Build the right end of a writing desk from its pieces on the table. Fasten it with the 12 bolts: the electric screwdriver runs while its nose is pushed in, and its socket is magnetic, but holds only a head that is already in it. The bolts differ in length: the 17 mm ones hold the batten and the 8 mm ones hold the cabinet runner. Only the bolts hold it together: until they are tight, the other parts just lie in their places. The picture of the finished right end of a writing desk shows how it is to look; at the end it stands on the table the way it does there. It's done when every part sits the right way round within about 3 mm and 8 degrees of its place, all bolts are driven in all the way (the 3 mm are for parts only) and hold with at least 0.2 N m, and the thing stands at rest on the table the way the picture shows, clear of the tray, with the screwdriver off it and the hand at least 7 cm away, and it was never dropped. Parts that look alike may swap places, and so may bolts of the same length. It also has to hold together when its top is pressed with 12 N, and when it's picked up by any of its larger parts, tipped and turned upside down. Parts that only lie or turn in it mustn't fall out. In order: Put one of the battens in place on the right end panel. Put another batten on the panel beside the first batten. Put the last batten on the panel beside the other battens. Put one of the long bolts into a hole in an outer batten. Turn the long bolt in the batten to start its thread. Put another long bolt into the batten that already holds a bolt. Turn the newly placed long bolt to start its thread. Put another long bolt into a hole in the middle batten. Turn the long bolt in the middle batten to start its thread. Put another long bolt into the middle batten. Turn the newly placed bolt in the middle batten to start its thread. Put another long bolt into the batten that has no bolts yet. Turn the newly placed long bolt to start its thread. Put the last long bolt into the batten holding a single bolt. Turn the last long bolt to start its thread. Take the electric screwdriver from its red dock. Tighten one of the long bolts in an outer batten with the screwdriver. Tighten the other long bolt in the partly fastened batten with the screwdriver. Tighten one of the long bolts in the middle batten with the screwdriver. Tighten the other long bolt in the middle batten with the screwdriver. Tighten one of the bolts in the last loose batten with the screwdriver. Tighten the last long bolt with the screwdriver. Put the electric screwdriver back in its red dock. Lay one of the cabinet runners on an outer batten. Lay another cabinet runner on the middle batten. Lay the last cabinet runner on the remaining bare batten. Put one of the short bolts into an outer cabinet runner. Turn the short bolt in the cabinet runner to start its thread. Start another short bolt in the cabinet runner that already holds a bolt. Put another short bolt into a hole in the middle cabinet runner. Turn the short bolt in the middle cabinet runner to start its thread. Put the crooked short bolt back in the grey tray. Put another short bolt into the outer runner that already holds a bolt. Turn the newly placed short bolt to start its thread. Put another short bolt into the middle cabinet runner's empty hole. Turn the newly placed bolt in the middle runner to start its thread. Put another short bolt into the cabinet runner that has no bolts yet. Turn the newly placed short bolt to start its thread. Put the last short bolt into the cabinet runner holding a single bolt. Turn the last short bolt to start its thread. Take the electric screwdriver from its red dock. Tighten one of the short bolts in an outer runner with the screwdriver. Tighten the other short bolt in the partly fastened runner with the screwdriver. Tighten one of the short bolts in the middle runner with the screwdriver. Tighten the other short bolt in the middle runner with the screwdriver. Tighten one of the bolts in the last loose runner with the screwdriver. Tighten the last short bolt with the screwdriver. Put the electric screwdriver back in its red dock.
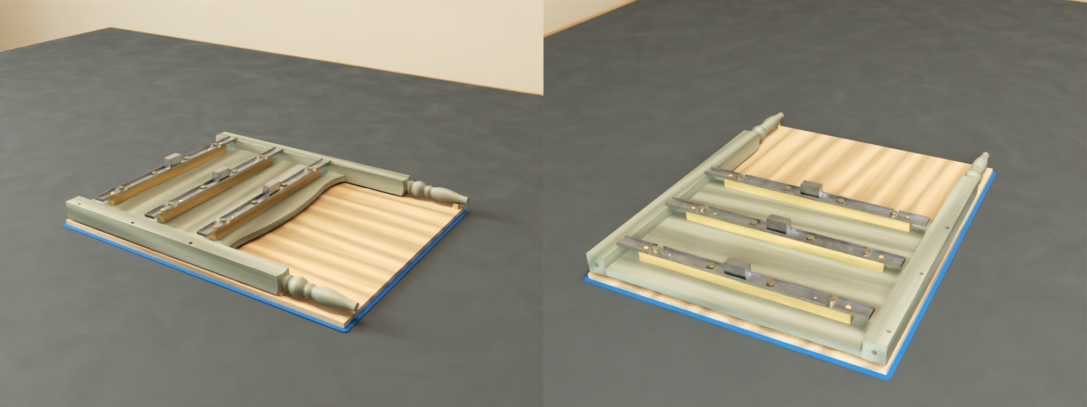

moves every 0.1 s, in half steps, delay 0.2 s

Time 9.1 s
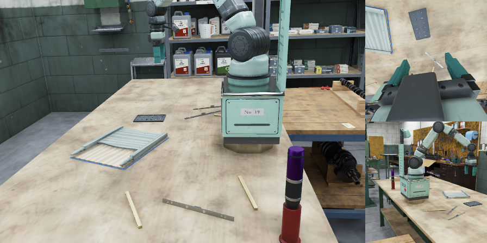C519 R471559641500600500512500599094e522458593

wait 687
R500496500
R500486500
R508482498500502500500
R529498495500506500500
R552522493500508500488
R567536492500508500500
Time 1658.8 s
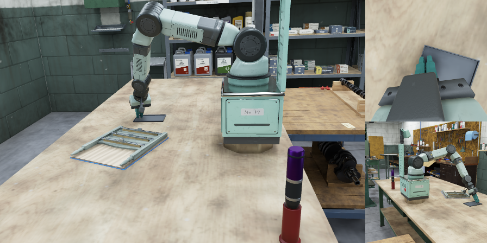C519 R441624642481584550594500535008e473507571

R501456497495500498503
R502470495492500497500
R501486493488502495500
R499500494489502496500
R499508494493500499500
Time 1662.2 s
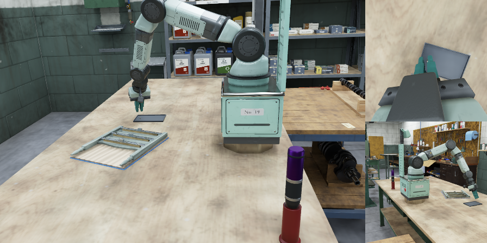C519 R442618639484588544594500534011e476499573

R500510496527498509500
R501506497530498512500
R500504500532500511500
R498502501529500508500
R500504500524500508497
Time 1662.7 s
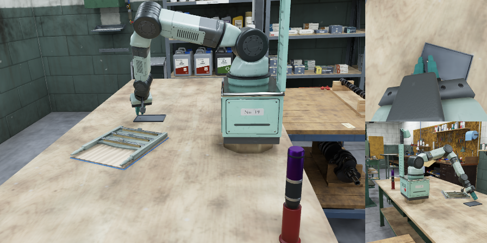C519 R442620637476574562594500535006e470516548

R502504499520500508500
R500502500516500506500
R500502500513500505500
R500504500511498504500
R501506497
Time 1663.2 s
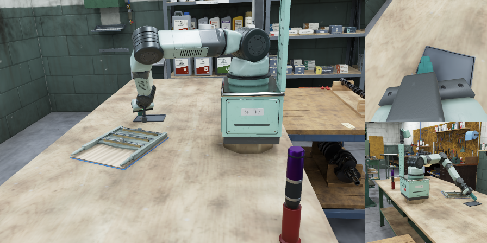C519 R442621638472559575594500535000e471533533

R501510497503500501500
R502510499
R500510500
R499506498
hold
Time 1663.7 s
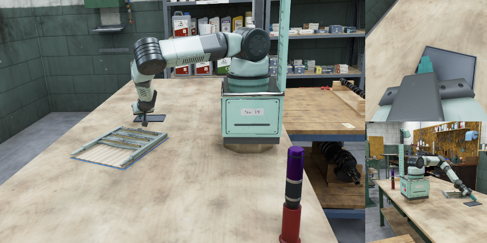C519 R442623637470556577593500535000e472538530

hold
R500500500
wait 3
R500502500
R501506502
R502506504
R501506502
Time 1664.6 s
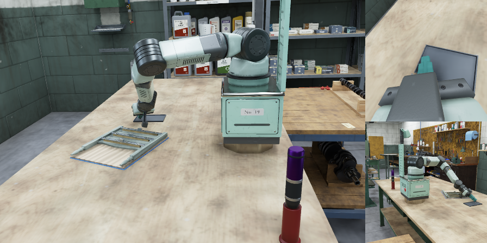C519 R442624637470556577593500536000e472539530

hold
R499502503
hold
R499500503
R499498503
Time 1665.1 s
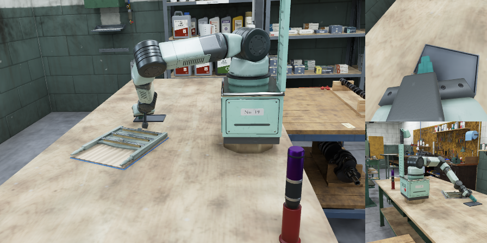C519 R442625638471556577594500535000e472540531

R497498504
hold
hold
hold
hold
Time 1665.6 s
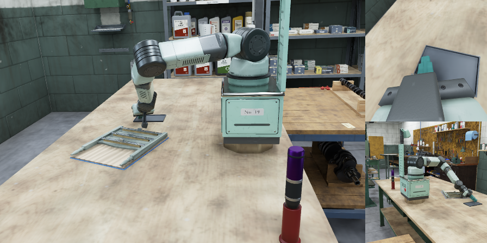C519 R442625638470556577593500535000e472540532

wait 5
R501500502
hold
hold
R500502500
hold
hold
hold
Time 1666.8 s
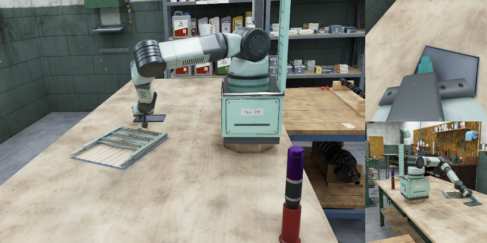C519 R442625639470556577593500535000e472540532

hold
R500500500500500500511
hold
hold
hold
hold
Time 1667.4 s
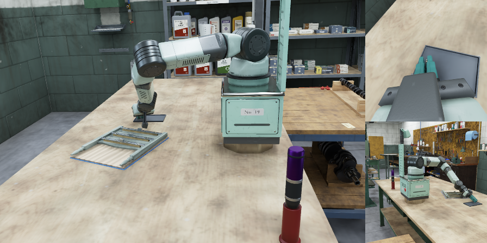C519 R442625639470556577593500535011e472540532

hold
R499500503
hold
R499500503
R499500503
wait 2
